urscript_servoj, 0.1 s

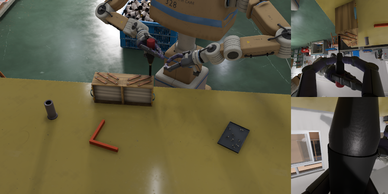R joints 48 25 -82 115 22 -28 -47, 441 61 1054, 64 77 3, -77 64 1, 0, tips 0 24 142, 0 31 158. L joints 80 55 -92 119 -26 9 -18, 378 83 987, 15 -85 -50, 98 17 0, 12, tips 0 14 130, 0 -14 131. Torso joints 496. Base. Camera 1282 576 1781, -60 -39 -70, -56 83 1
servoj([0.8407, 0.4407, -1.4395, 2.0096, 0.3906, -0.4869, -0.8262]) # right
rq_move(255) # right
set_thumb([0.000, 0.024, 0.142]) # right
set_index([0.000, 0.031, 0.158]) # right
servoj([1.3947, 0.9685, -1.6009, 2.0783, -0.4592, 0.1557, -0.3171]) # left
rq_move(231) # left
set_thumb([0.000, 0.014, 0.130]) # left
set_index([0.000, -0.014, 0.131]) # left
set_torso([0.496])
set_base([0.000, 0.000, 0.0000])

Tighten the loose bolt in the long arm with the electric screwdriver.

servoj([0.8470, 0.4337, -1.4795, 2.0004, 0.4386, -0.4850, -0.8955]) # right
set_thumb([0.006, 0.059, 0.106]) # right
set_index([-0.006, -0.031, 0.136]) # right
set_index([0.000, -0.013, 0.131]) # left
set_base([0.000, 0.000, -0.0002])
